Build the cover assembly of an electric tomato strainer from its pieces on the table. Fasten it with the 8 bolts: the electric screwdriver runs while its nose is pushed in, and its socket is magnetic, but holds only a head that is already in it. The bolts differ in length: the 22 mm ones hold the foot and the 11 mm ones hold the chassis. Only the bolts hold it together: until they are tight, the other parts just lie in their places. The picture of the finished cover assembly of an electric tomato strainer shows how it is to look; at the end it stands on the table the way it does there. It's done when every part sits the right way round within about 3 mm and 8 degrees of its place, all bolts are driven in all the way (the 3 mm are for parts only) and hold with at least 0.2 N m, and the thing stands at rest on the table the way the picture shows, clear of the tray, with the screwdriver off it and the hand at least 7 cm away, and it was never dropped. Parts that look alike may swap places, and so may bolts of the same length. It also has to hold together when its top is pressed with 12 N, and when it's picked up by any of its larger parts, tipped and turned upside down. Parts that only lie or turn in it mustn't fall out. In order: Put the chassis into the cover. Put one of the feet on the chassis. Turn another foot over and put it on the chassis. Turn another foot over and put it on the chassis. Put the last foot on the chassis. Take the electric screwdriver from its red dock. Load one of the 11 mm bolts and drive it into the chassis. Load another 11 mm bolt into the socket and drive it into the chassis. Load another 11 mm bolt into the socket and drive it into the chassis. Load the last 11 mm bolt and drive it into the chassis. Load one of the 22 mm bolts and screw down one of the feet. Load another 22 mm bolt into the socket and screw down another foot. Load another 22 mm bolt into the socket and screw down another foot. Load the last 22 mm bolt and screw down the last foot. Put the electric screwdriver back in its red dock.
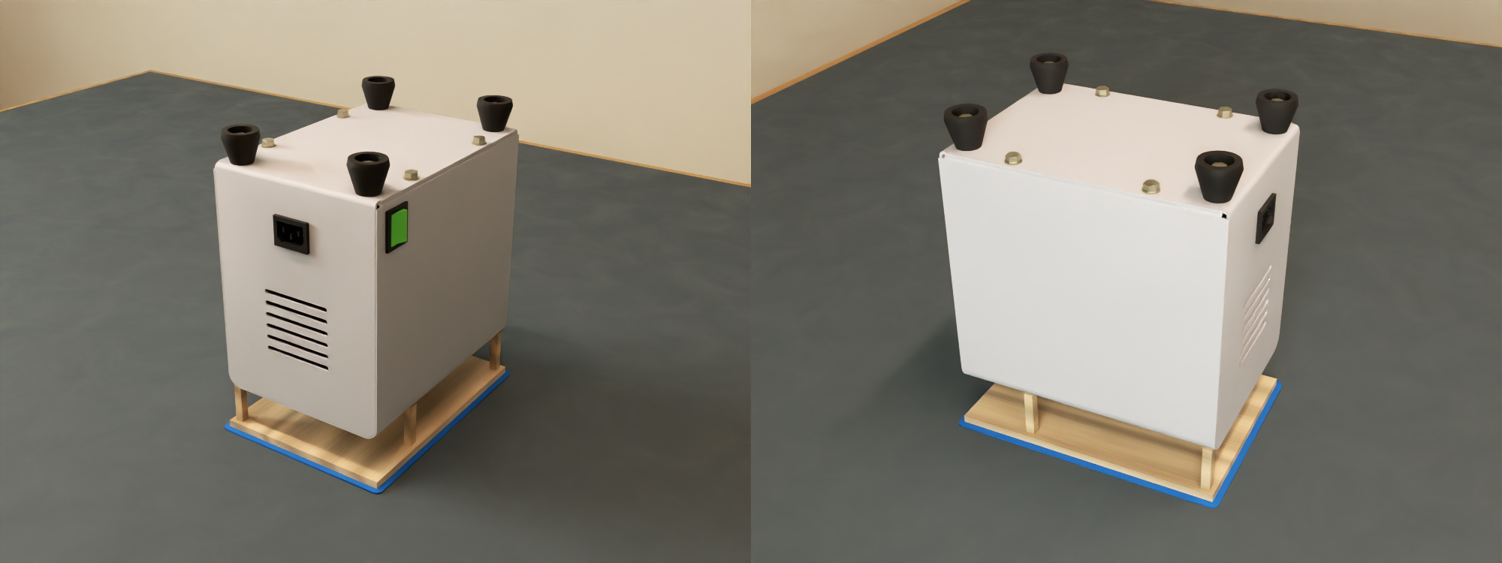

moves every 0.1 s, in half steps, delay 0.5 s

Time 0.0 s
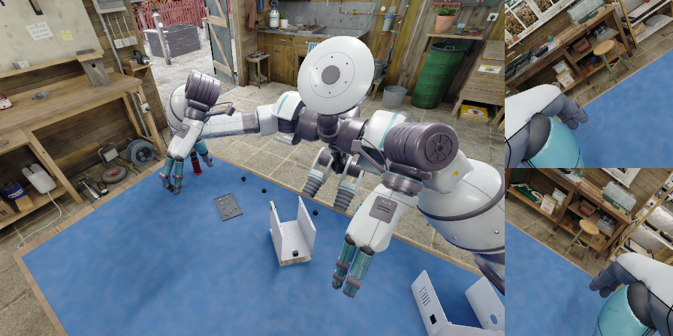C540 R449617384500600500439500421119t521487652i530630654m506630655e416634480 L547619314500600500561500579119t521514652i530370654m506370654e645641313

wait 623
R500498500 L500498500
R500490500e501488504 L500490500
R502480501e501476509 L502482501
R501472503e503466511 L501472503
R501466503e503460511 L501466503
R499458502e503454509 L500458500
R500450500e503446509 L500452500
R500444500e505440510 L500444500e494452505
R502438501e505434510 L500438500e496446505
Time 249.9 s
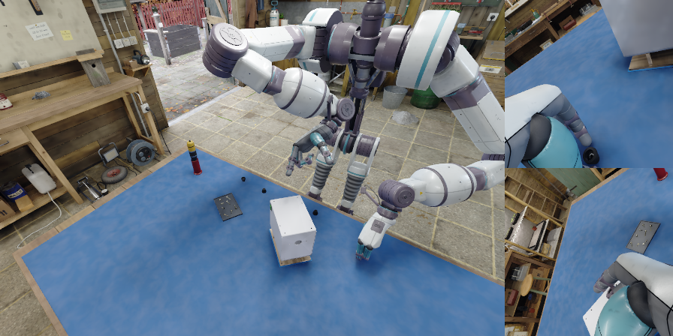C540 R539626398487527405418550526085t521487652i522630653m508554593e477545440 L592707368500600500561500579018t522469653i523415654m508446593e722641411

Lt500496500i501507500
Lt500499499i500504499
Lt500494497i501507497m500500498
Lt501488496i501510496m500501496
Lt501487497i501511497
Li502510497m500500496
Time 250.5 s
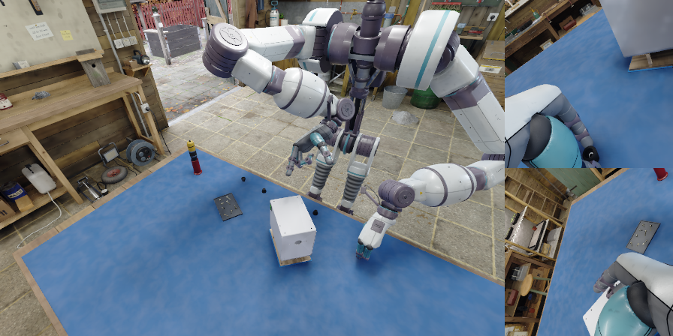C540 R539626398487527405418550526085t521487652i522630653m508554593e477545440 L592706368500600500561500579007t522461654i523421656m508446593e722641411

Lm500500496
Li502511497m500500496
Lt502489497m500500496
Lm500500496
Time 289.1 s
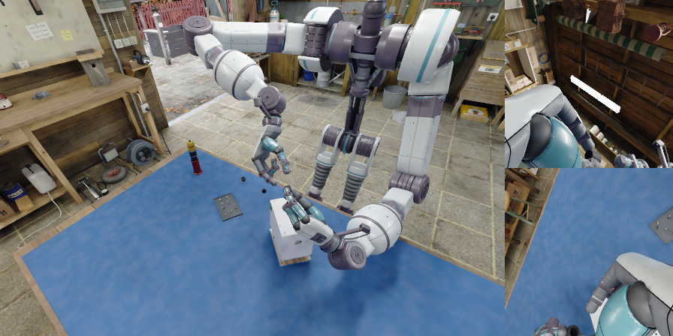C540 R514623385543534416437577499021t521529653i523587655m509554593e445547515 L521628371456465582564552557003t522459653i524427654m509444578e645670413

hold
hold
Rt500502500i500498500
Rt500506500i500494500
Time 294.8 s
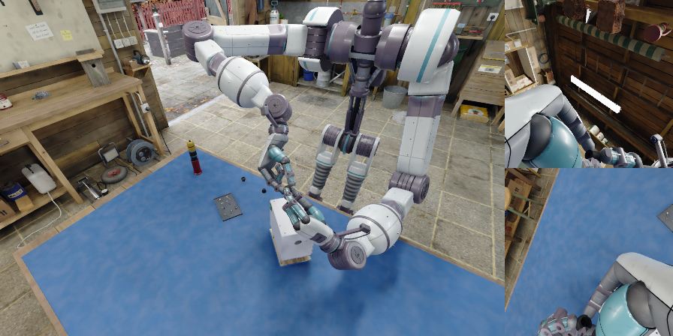C540 R519626377543533416437578499006t522539653i524576655m509555579e446550504 L521628370456465582564552557003t522459653i524426655m509444578e645670413

Rt501511497 Lt500507500i499494500m500500502
Lt499509500i498490500
Li498490500m500502508
Li499495500m500504508
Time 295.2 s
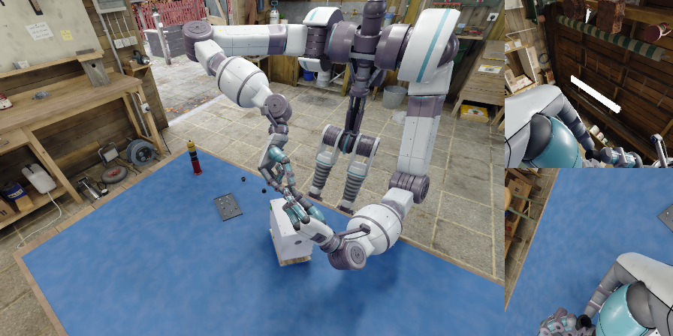C540 R519626377543533416437578499006t522539653i524576655m509555579e446550504 L521628370456465582564552557005t522460653i524424655m509444578e645670413

Li500499500m500502509
Li500501500m500499507
R493496515502500501500e498486512 L505504491
R482490536505498504500 L511510478i500501500m500499502
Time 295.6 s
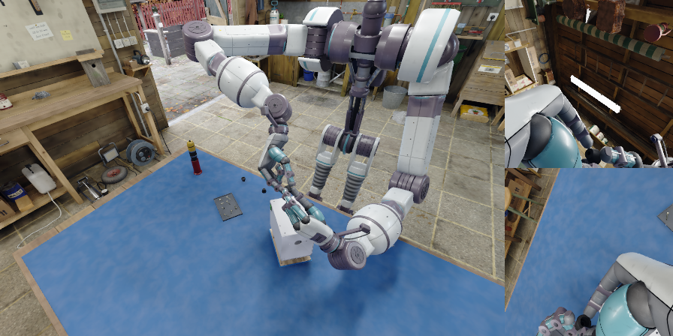C540 R519626377543533416437578499006t523539653i524576655m509555579e446550504 L521628370456465582564552557016t522467653i523417655m509444580e645670413

R481494542512496510500 L518514468m500500501
R485506533519492519500 L525514462e494496494
R491518522526490523500 L533516456e487500502
R496520511530488524500 L539516449
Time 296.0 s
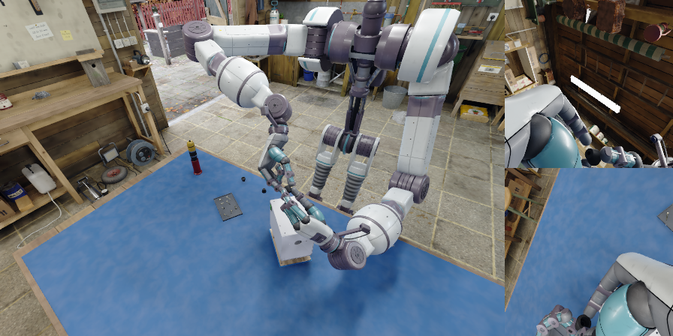C540 R518626378543534416437577499006t523539653i524576655m509555579e446549505 L522628370456465582564552557019t521469653i522414655m509446591e645670413

R500522508530488524500e520442441 L541514448
R499524510530488524500 L541512448
R496526511530490524500e520474443 L541510450
R496524511528490525500e514494448 L543506451e505488478
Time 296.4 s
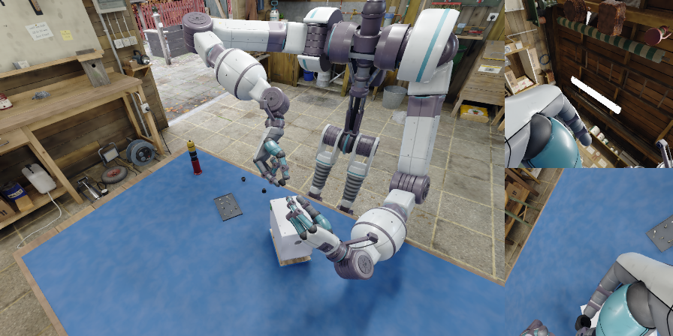C540 R515626386542546422430571503006t523539653i524576655m509555579e446543508 L526631363455465582564552557019t521469653i522414655m509446592e645669411

R496524511528488525500 L542506452e493494489
R498524512530488524500 L542510452
R499520510530490524500 L541506456
R499520510528490524500 L539506462
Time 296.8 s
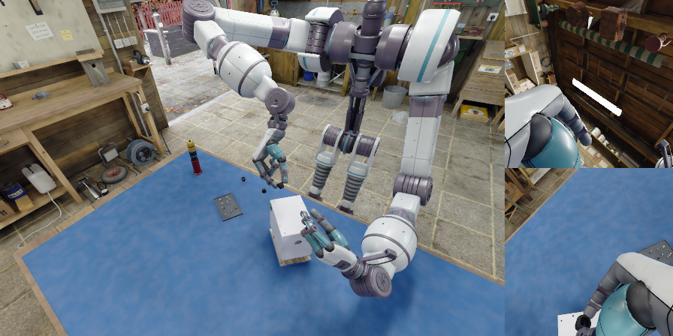C540 R514633389538570439417554511006t523539653i524576655m509555579e451532496 L536634351455465582564552557019t521469653i522414655m509446592e646667407

R499524510528490524500 L530508470
R498524508528488525500 L520504477
R498526506528488525500e535504429 L510502488
R500530506528490524500e527526435
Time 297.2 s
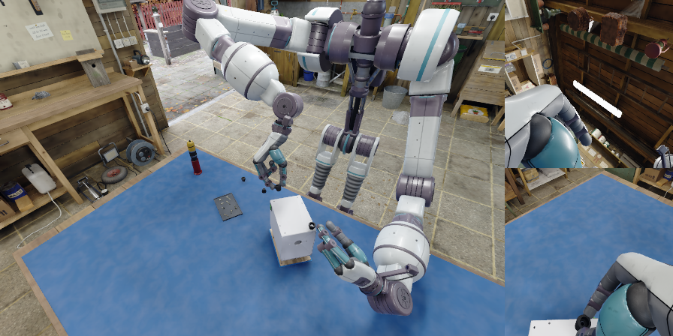C540 R513638393528586458408536514006t523539653i524576655m509555579e456527483 L544635341455465582564552557019t521469653i522414655m509446592e646665403

R502536507528490524500
R502544507526490523500
R503546505518492516500 L501498498
R503546505t500511497e506544475
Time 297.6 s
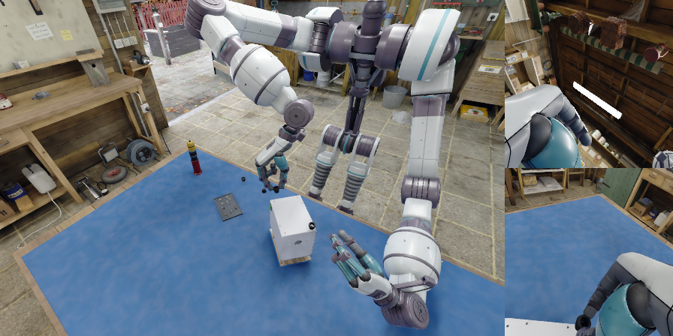C540 R512643396516596476403519511006t523539653i524576655m509555579e461525473 L549637336455465582564552557019t521469653i522414655m509446592e647664401

R498532506501500503500
R497514503e494522500 L497500503
Rt501511497
hold
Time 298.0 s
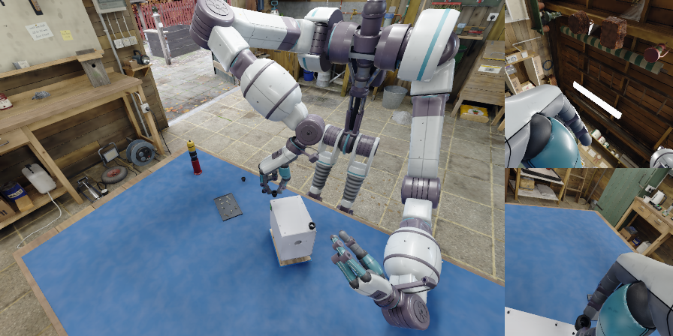C540 R512652398502600496400502506006t523539653i524576655m509555579e468529458 L550637336456465582564552557019t521469653i522414655m509446592e647664400

hold
R500500500
hold
Rt502511497
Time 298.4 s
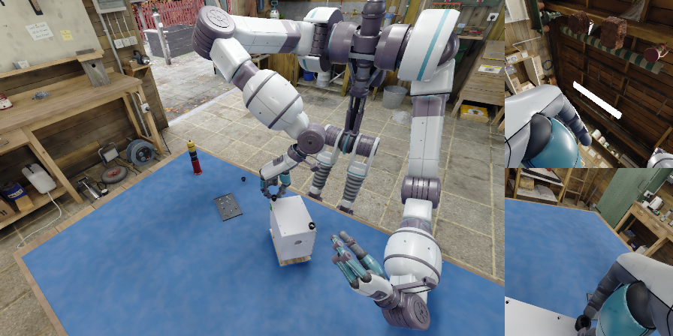C540 R512657399500600498400500506006t522540653i524576655m509555579e468536455 L549636336456465582564552557019t521469653i522414655m509446592e647664400

hold
hold
hold
hold
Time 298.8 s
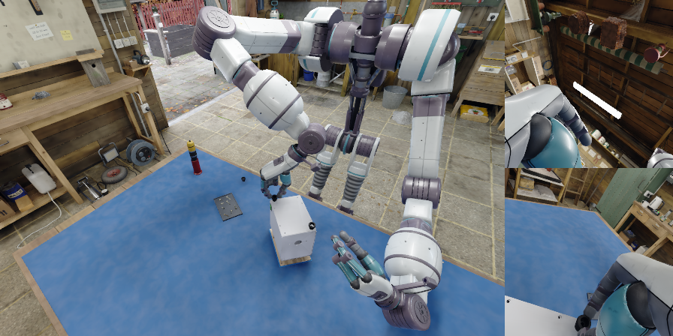C540 R512657399500600498400500506006t522540653i524576655m509555579e468536455 L550637335456465582564552557019t521469653i522414655m509446592e647664400

hold
hold
hold
hold
hold
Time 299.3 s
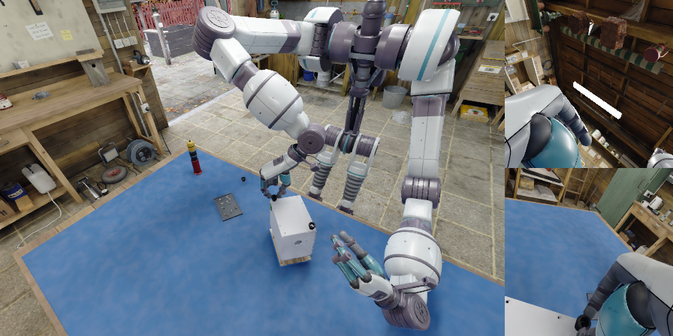C540 R512657399500600498400500506006t522540653i524576655m509555579e468536455 L550637336456465582564552557019t521469653i522414655m509446592e647664400

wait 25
R500502500
R499506502502500501500
R499508502
R500508500
R501506498
hold
hold
hold
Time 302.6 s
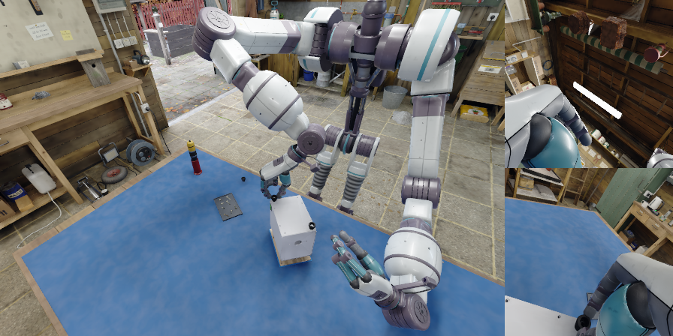C540 R512658399499600499400500506006t522540653i524576655m509555579e468536454 L550637336456465582564552557019t521469653i522414655m509446592e647664400

hold
hold
hold
hold
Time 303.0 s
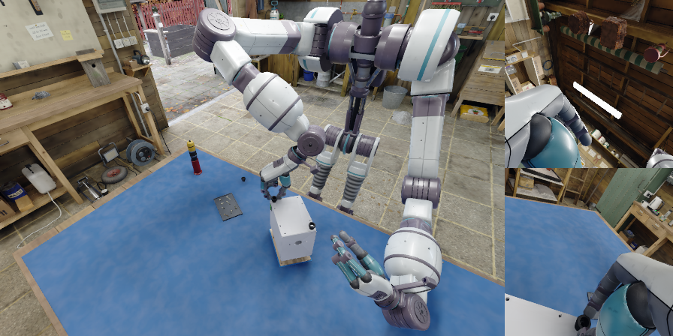C540 R512659399499600499400500506006t522540653i524576655m509555579e468537454 L550637336456465582564552557019t521469653i522414655m509446592e647664400

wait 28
Rt501505499i501494499
Rt500499500i500499500
Ri500501500
hold
Rt500500499i500501500
Rt500499500i500501500
Rt500495500i499505500m500500501
Rt500492500i499508499m500499507
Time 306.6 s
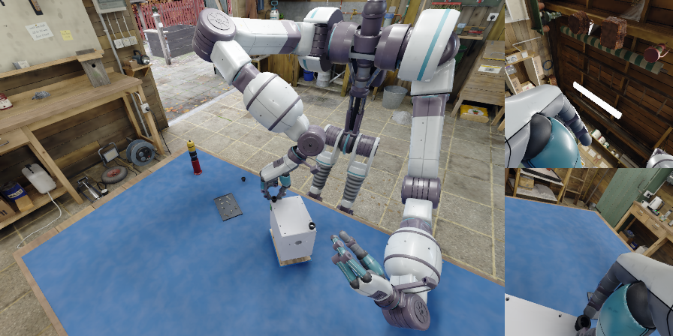C540 R512659399499600499400500506008t522538653i524577655m509555579e468537454 L550637336456465582564552557019t521469653i522414655m509446592e647664400

Rt500494500i499506499
Rm500500507
Rm500500507
Rm500500507
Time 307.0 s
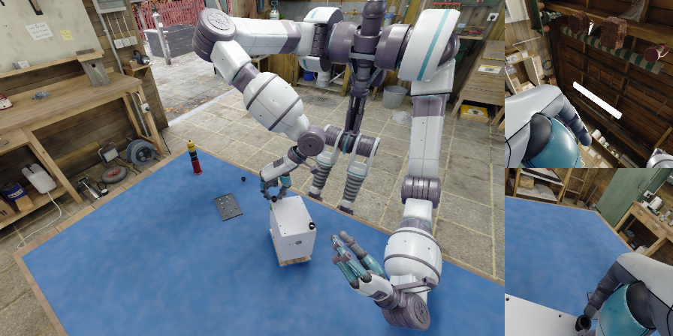C540 R512659399499600499400500506011t522536653i524579655m509555579e468537454 L550637336456465582564552557019t521469653i522414655m509446592e647664400

R500488500m500499504
R500464500m499500502
R498468518
R497500551500502500500
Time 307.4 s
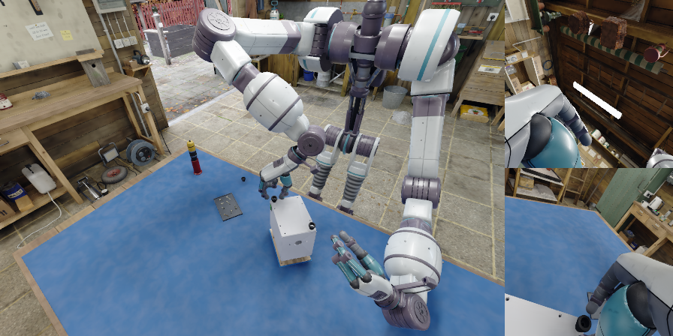C540 R512659399499600499400500506019t522530653i523585654m509554588e468537454 L550637336456465582564552557019t521469653i522414655m509446592e647664400

R493534577m500500501
R491546583500504500500e459558544
R487552582
R487560582503504499500e465564544
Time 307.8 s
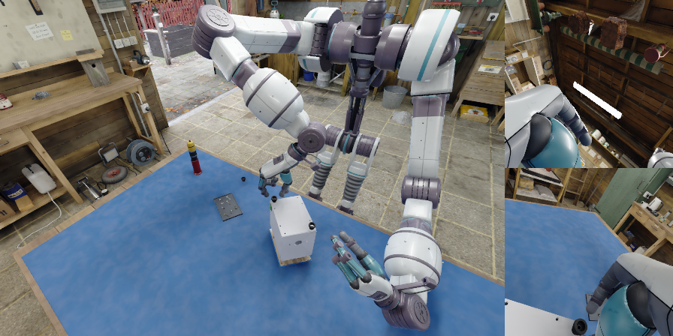C540 R512654399499600499400499506019t522530653i523585654m509554592e468535455 L550637335456465582564552557019t521469653i522414655m509446592e647664400

R490560579e464580556
R493564577502502501500
R490564579500504500500
R486558579e475566561
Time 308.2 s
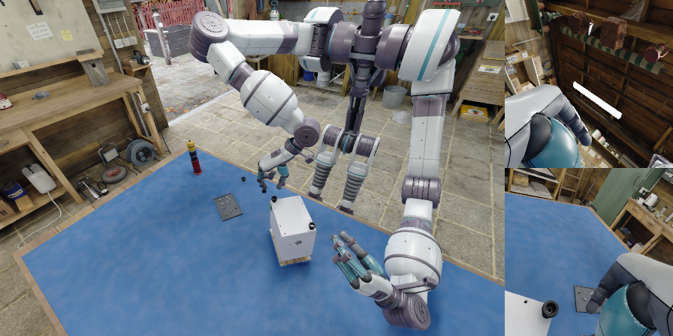C540 R510663417499600499400500508019t522530653i523585654m508554593e461543465 L550637336455465582564552557019t521469653i522414655m509446592e647664400

R483558581500502500500e472576581
R484560583500504500500
R487558576e487558563
R492564565500502500500e490570564
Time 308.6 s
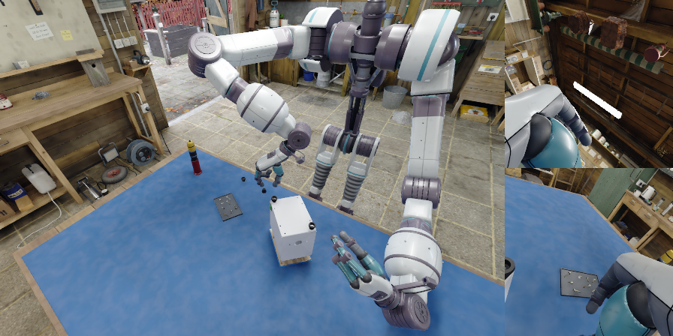C540 R508674432500600500400500509019t522530653i523586654m508554593e455555473 L550637336455465582564552557019t521469653i522414655m509446592e647664400

R496560545
R498546520
R499530504
R500514500
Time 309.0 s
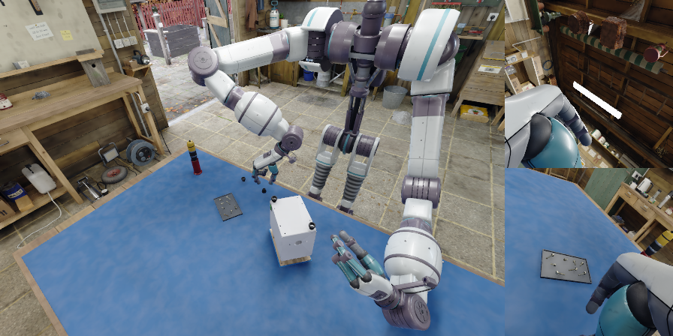C540 R505687449500600499401500512019t522530653i523586654m508554593e450569487 L549636336455465582564552557019t521469653i522414655m509446592e647664400

R501502498
hold
hold
hold
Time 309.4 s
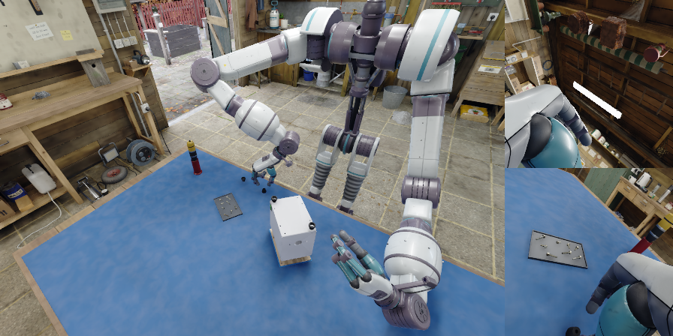C540 R504698457500600500401500512019t522530653i523586654m508554593e449580495 L550636336456465582564552557019t521469653i522414655m509446592e647664400

hold
hold
hold
hold
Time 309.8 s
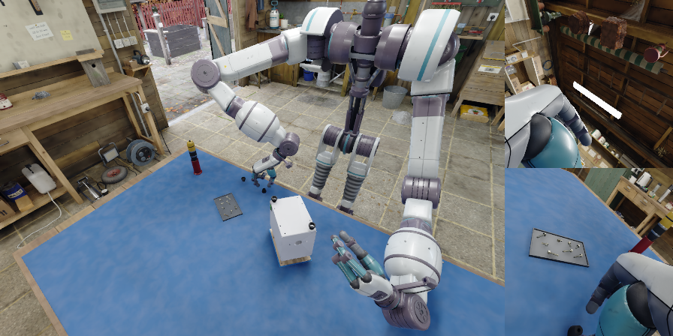C540 R504699457500600500401500512019t522530653i523586654m508554593e450581495 L550637336456465582564552557019t521469653i522414655m509446592e647664400

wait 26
R500508500
R501524498
R501534498
R501532498
R502522501
hold
R500502500
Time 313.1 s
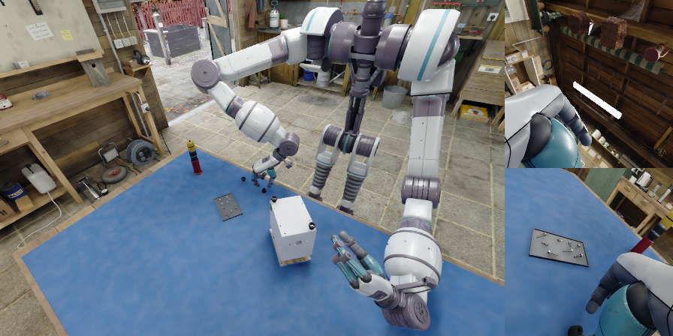C540 R504701457500600500401500512019t522530653i523586654m508554593e450582494 L550637336456465582564552557019t521469653i522414655m509446592e647664400

hold
Rt500503500i500498500
Rt499506500i500495500
Rt500509500i501492500
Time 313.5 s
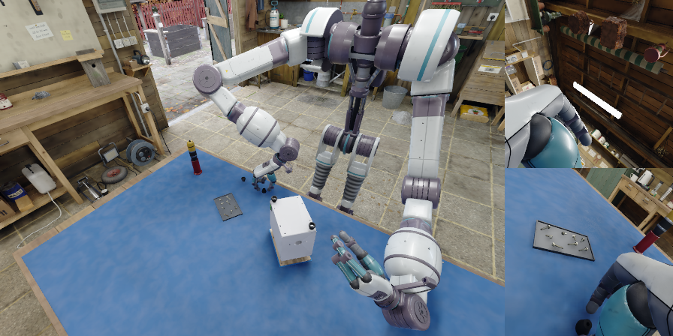C540 R504707457500600500401500512019t522530653i523586654m508554593e451586493 L550637335456465582564552557019t521469653i522414655m509446592e647664400

Rt500511500i501490500
Rt501500500i499500500
Rt500504499i500496499m500500498
Rt500508498i501492498m500499496
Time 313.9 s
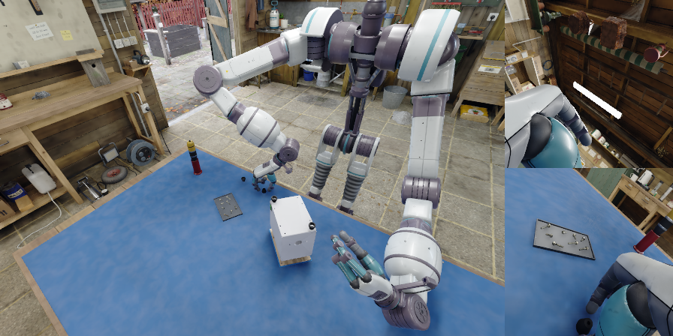C540 R504707456500600500401500512017t522532653i523585654m508554593e451586493 L550637336456465582564552557019t521469653i522414655m509446592e647664400

Rt501512497i502488497
Rm500500496
Rm500500496
Rm500500496
